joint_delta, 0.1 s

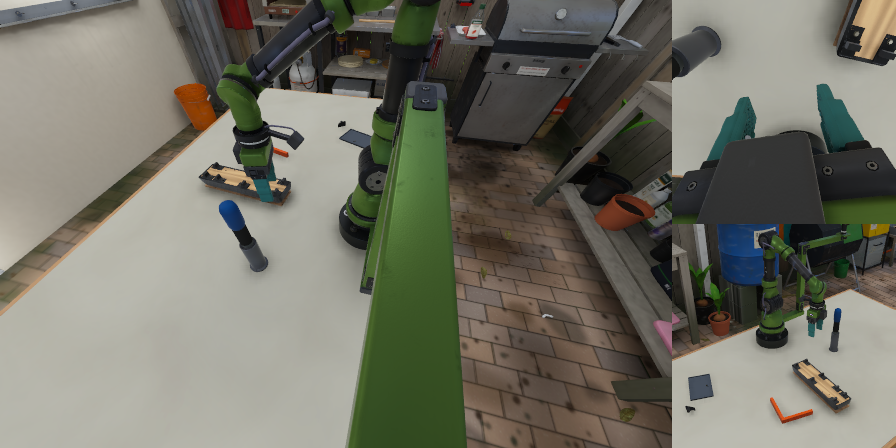R joints -10 -8 2 131 -17 66 -24, 254 59 162, 1 1 -100, 30 -96 -1, 64. Camera -3 427 540, 14 -60 -78, -97 -23 0

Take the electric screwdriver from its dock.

R453436546508496554478500
